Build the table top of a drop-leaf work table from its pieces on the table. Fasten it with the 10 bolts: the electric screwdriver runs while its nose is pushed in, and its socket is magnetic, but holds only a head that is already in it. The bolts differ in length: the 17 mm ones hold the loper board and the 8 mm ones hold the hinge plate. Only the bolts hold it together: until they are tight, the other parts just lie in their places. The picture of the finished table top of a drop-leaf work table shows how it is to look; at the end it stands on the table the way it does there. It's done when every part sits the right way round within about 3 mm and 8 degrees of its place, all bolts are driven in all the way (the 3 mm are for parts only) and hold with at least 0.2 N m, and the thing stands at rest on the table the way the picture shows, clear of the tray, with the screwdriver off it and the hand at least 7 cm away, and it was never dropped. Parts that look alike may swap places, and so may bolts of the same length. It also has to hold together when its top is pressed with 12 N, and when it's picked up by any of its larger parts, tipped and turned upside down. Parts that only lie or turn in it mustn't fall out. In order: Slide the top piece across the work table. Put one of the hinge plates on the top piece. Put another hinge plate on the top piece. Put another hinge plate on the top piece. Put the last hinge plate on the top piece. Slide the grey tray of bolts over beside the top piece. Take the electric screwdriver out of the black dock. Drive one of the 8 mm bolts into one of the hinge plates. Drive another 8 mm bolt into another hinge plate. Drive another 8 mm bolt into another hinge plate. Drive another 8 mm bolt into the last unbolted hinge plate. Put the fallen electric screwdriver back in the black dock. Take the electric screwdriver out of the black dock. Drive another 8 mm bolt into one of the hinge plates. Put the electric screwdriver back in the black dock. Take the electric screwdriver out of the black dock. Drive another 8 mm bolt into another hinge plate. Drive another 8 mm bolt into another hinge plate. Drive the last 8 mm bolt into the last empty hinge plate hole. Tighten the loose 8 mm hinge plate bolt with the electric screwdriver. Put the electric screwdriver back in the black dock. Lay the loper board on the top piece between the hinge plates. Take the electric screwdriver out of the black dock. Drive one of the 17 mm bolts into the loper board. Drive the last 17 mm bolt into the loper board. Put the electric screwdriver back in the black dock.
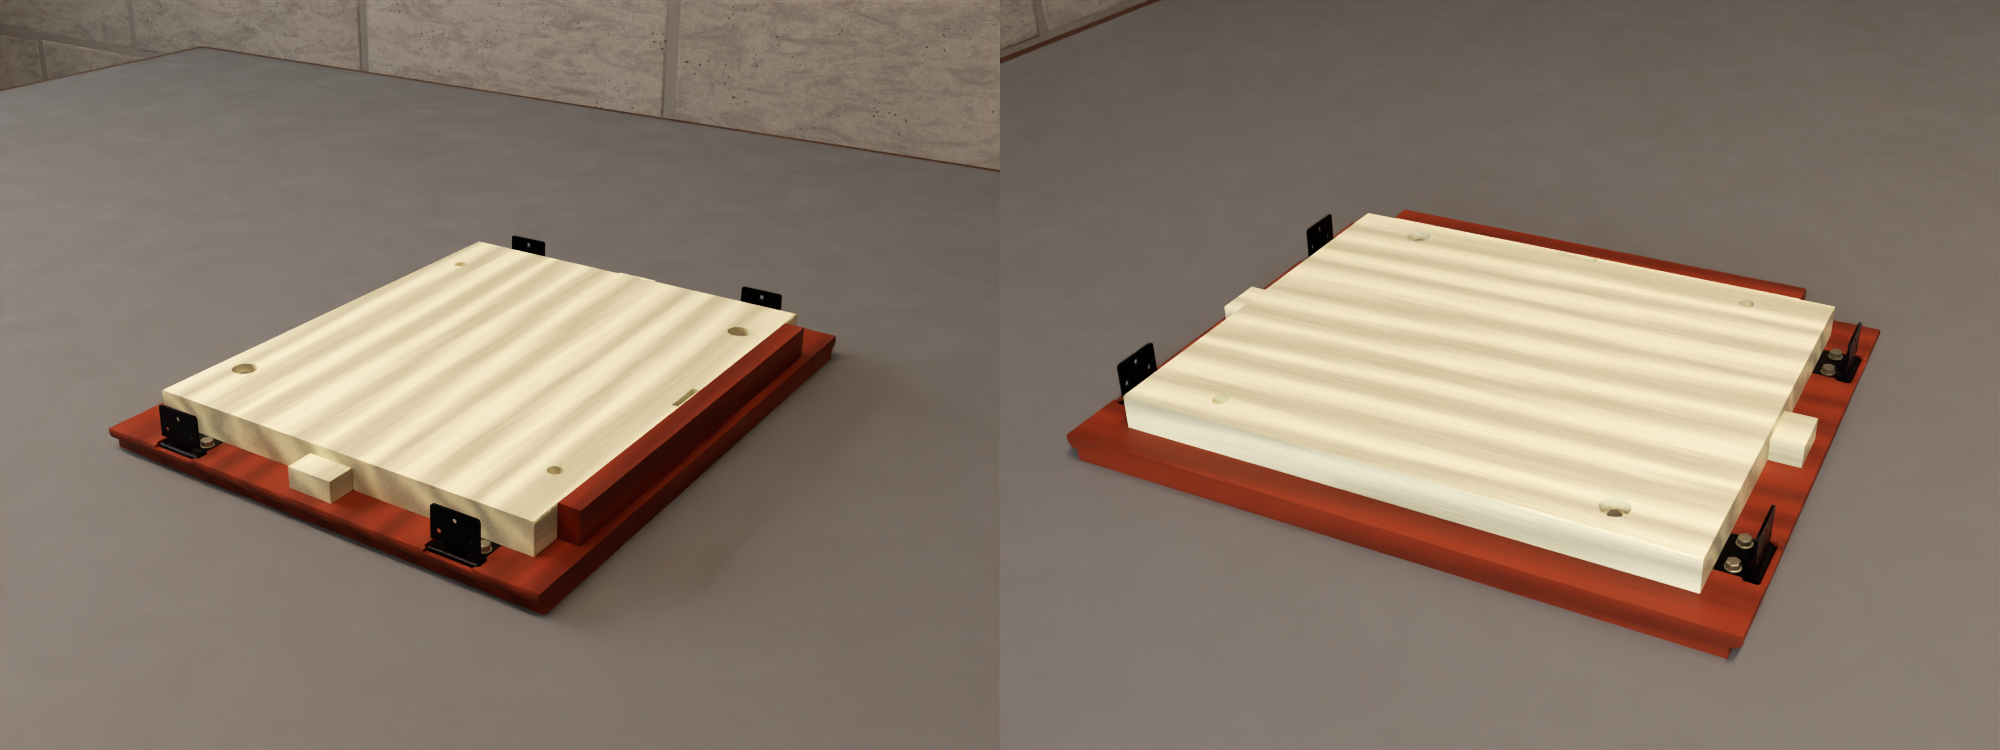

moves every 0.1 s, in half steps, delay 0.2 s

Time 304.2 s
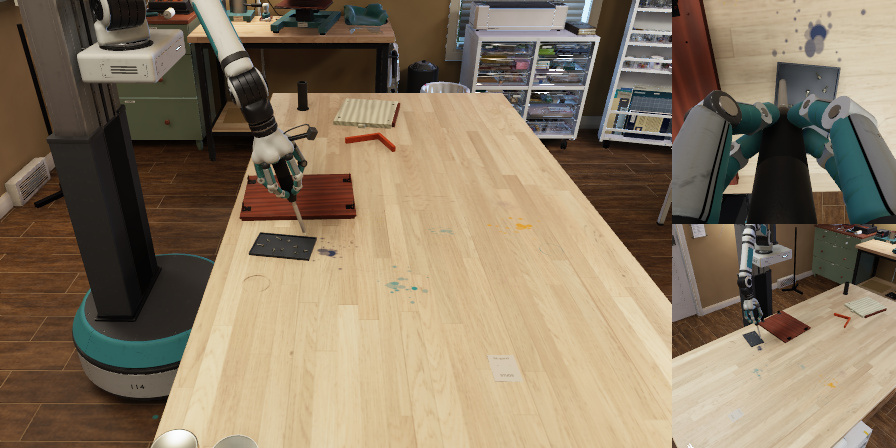C531 R471651536530595503418527450025t500480646i517495646m512516646r487518646l479493646e404521589

R521492506493464519500t498526483
R512494505496474514500t498526483
R505496503498486507500t498526483m480473477
Rt498526483
Rt498526483i466511472
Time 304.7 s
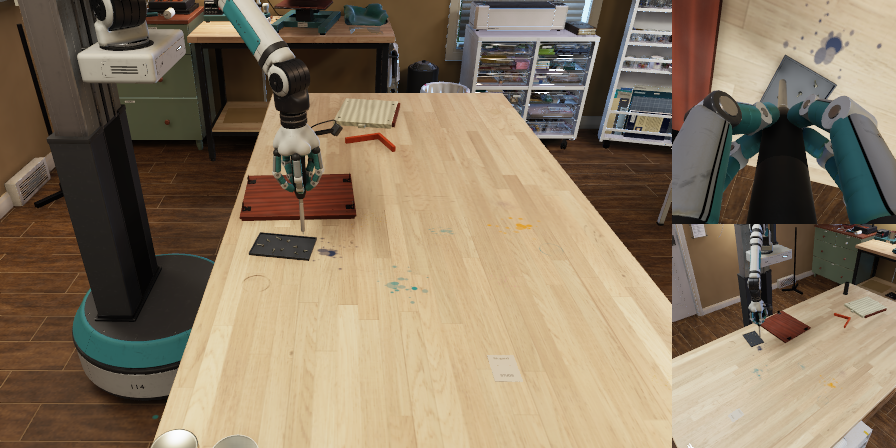C531 R478649537505600500444503417025t500480646i517495646m512516646r487518646l479493646e412528592

Rt498526483
Rt498526483
Rt498526483
Rt498526483
Rt498526483
Rt498526483
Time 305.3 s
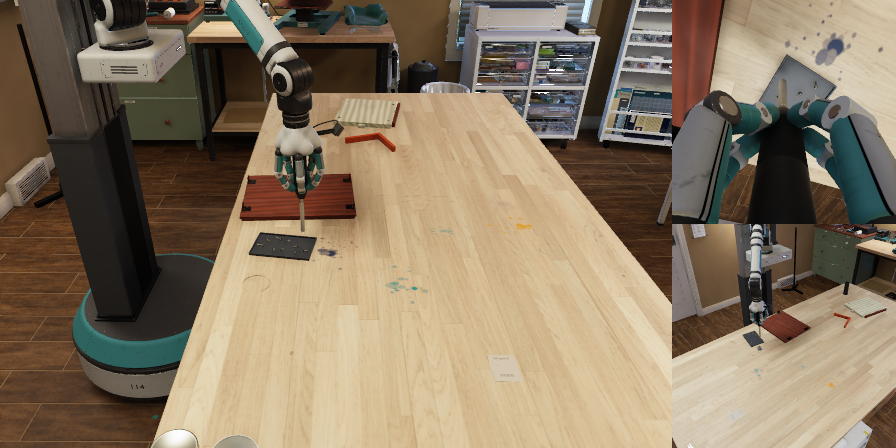C531 R479649537504600500446502416025t500480646i517495646m512516646r487518646l479493646e413529592

Rt498526483
Rt498526483
Rt498526483
Rt498526483
Rt498526483
Rt498526483
Rt498526483
Rt498526483
Rt498526483
Rt498526483
Rt498526483
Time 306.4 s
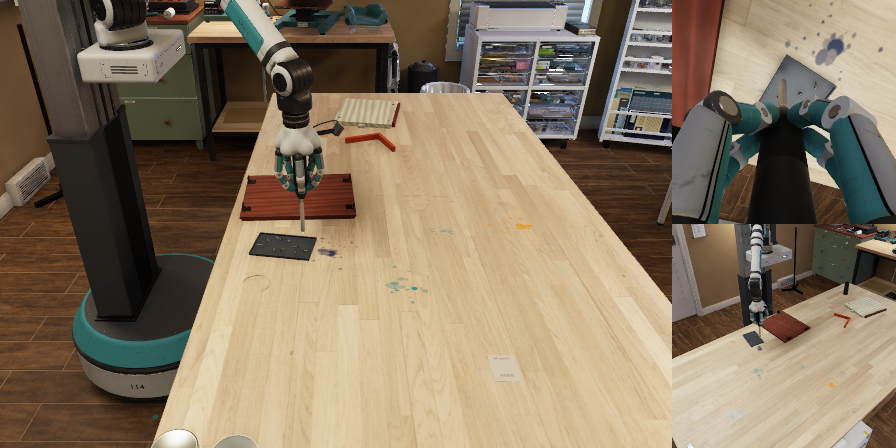C531 R479649537504600500446502416025t500480646i517495646m512516646r487518646l479493646e413529592

Rt498526483
R500494503t498526483
R505482509500494500500t498526483r521466469
R511466519500486500500t498526483
R520462533498470501500t498526483
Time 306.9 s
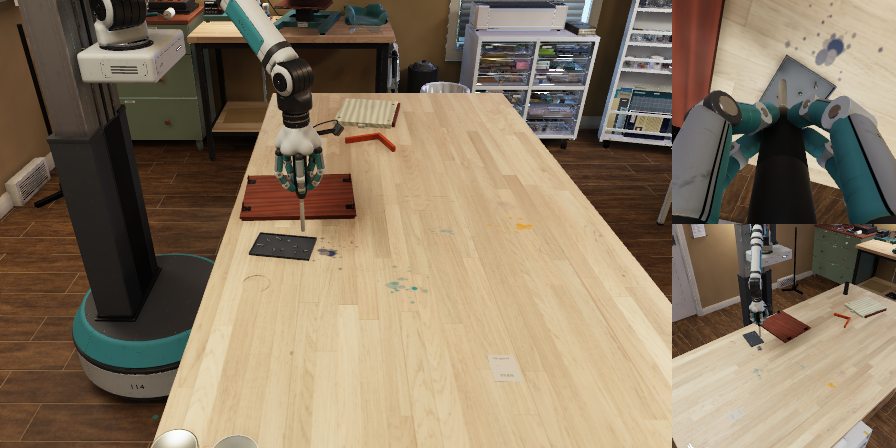C531 R479649537504600500446502416025t500480646i517495646m512516646r487518646l479493646e413529593

R528466542498450501500t498526483
R532474543498438501500t498526483
R531482542498434501500t498526484i466512473
R529492539498434501500t498526484
R527494537498434501500t498526484
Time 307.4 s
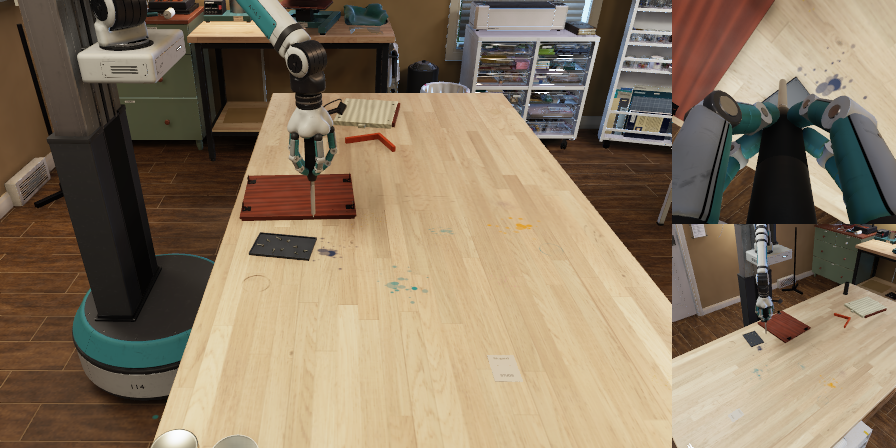C531 R486642547503600500485501401025t500480646i517494646m512516646r487518646l479493646e415525598

R527496537500432500500t498526483l534515473
R527496537500432500500t498526483m480473476
R526496536500434503500t498526483
R526496536500434503500t498526483
R526496536500432500500t498526483r520466469
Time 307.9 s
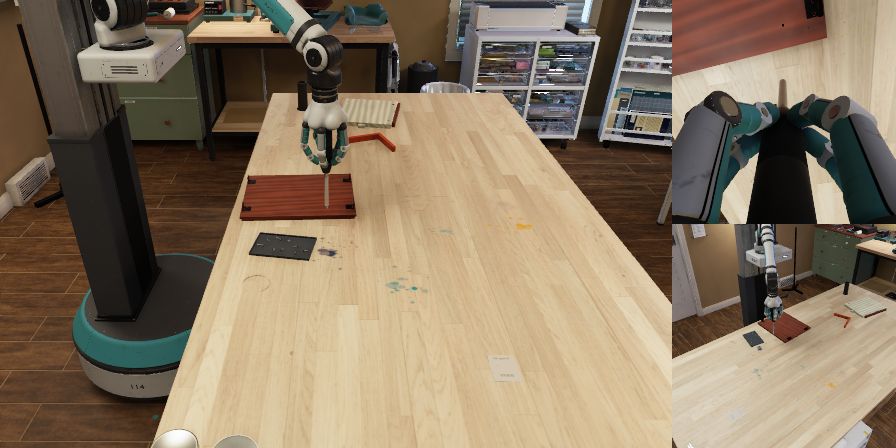C531 R493641556502600501541500409025t500480646i517495646m512516646r487518646l479493646e419526602

R525496534500432500500t498526483
R526496536500434500500t498526483
R527498534501434502500t498526483
R529500536501436502500t498526483
R527502534502442499500t498526483
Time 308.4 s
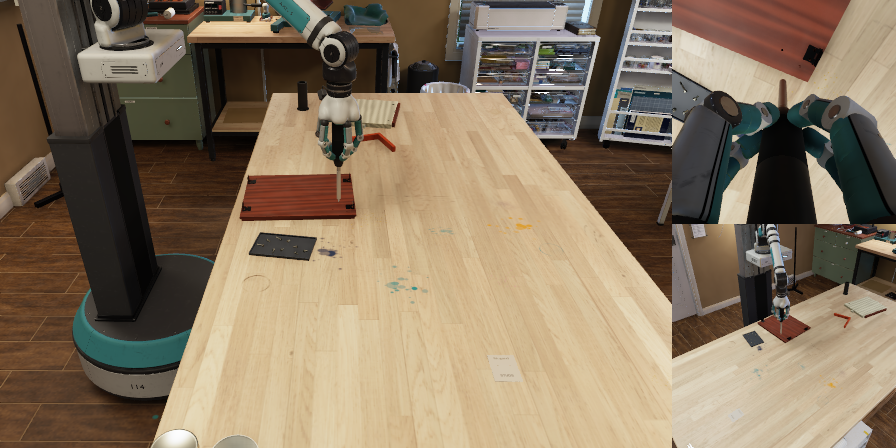C531 R502641566499600501590501457025t500480646i517495646m512516646r487518646l479493646e423529607

R522510531502460499500t498526483i467512473
R517518522500482500500t498526483
R509520513t498525483
R502514506t498526483
Rt498525483
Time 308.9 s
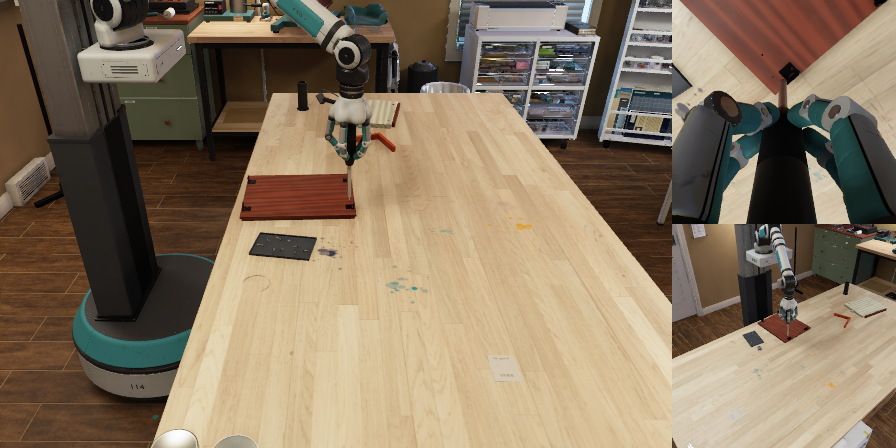C531 R508645574498600502600502492025t500480646i517495646m512516646r487518646l479493646e427534610

Rt498525483m479474476l535514473
Rt498525483
Rt498525484
Rt498525484
Rt498525484i467511473
